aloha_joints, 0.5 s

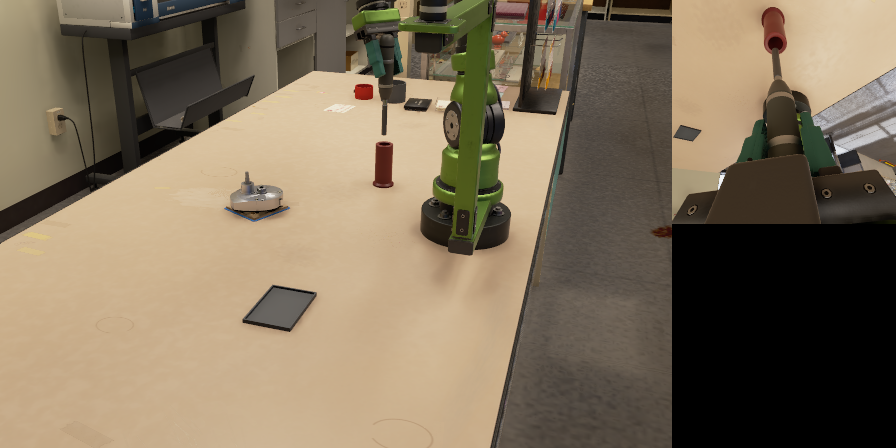R joints 53 9 14 98 -46 124 -44, 214 -185 261, -35 27 -90, -61 -79 0, 36. Camera -180 1260 576, 30 -86 -41, -94 -33 0
[0.921, 0.159, 0.248, 1.704, -0.795, 2.169, -0.763, 0.39]

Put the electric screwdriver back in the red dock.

[0.923, 0.162, 0.244, 1.718, -0.783, 2.141, -0.751, 0.30]
